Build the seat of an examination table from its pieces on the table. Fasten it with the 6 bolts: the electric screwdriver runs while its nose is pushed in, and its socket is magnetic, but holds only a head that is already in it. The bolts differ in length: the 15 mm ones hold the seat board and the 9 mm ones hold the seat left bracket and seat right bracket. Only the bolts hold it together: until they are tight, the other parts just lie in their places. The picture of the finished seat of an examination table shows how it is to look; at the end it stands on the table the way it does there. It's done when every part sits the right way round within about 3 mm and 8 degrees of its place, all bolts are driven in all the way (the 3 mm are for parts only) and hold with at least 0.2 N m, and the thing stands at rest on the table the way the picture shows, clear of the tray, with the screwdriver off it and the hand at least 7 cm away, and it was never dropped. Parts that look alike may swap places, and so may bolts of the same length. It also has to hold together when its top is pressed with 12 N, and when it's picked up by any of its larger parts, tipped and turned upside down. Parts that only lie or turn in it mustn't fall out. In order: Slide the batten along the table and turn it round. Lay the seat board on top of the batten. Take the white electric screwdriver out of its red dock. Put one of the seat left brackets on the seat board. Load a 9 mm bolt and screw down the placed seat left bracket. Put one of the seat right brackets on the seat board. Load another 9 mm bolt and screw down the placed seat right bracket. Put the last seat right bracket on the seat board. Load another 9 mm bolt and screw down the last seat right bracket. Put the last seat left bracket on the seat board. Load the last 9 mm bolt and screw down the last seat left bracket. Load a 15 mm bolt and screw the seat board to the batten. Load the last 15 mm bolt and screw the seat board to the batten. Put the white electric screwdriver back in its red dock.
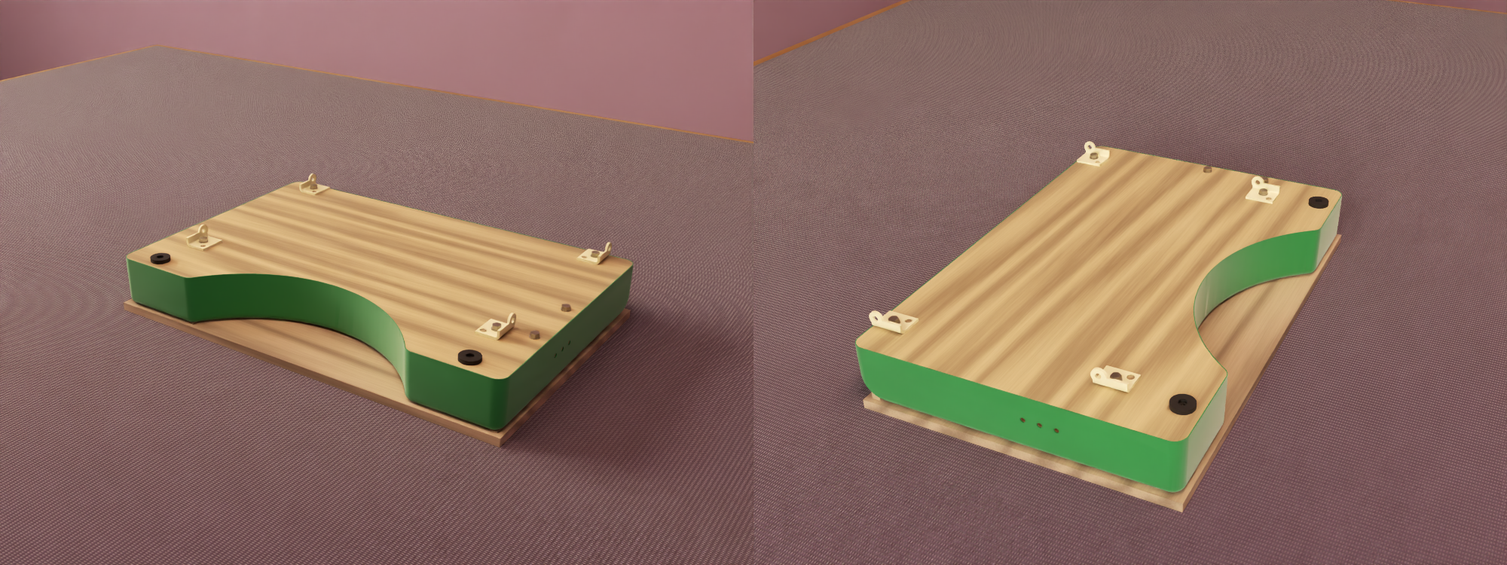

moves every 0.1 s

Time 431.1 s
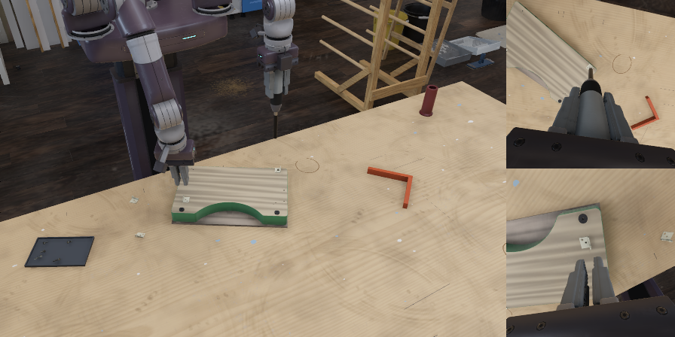C538 R451701491505599512400504506012e426585514 L515652523500600500589500545032e492544566

R497490500500503500540 L499495501
R494482497500507501540
R483485491500520503540 L499509502
R471494485501534505534 L498526502500500501500
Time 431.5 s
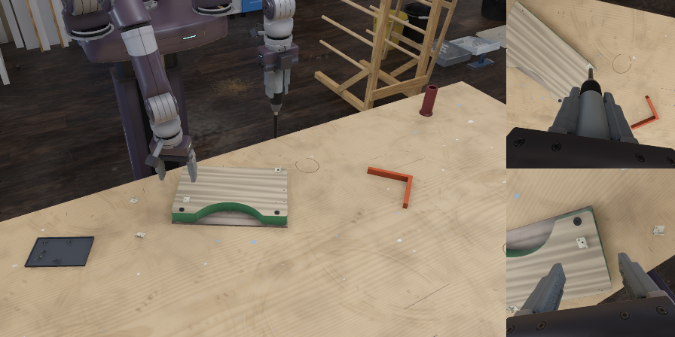C538 R448696489505599511402502521091e424580513 L515653523500600500589500545032e493545565

R466499482501541505500 L498527501
R465500482500543505500 L499518500
R465500482499543506500 L499510501
R464500482500543506500 L499505502
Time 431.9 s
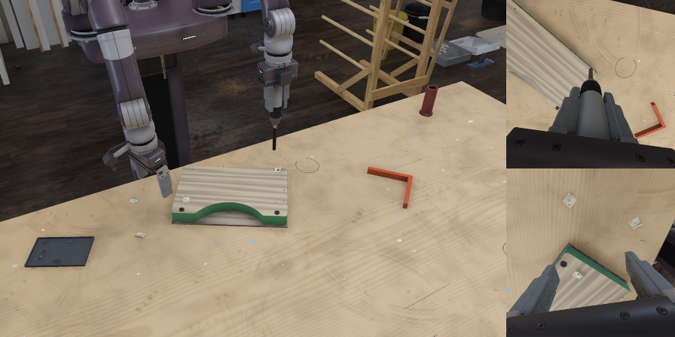C538 R433696481504599509434496575094e415579508 L514663523499600500589501545032e495550561

R463500481500544505500 L499501501
R463501481499544505500
R462500481499544505500
R461498482499544504500
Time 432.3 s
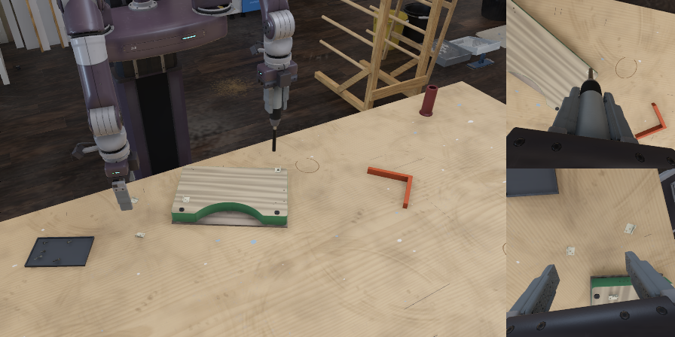C538 R417696473503600507495493600094e405579503 L514664523499600500589501545032e495551561

R462497482499544504500
R463498481499545504500
R464500481498544503500
R464501482498544503500
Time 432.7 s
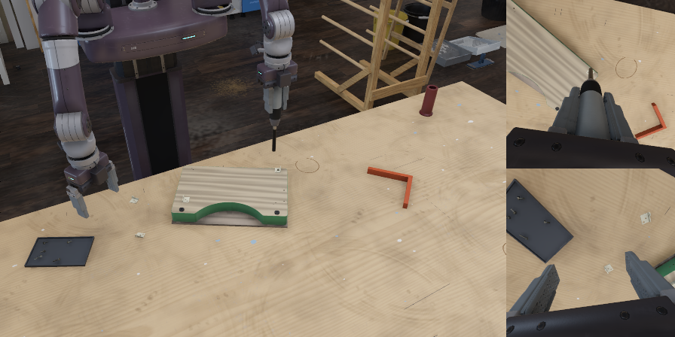C538 R401696465502600504558496581094e394580500 L514664523499600500589501545032e495551561

R463501481499544503500
R463501482499543502500
R465499481498542502500
R469498483498538502500
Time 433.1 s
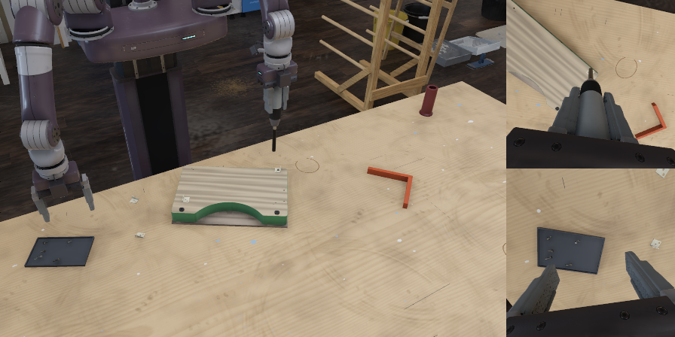C538 R385696456501600502596499529094e384583498 L514664523499600500589501545032e495551561

R477498488498528502500
R484499493499518501500
R491499496499511500500
R495499498499506500500
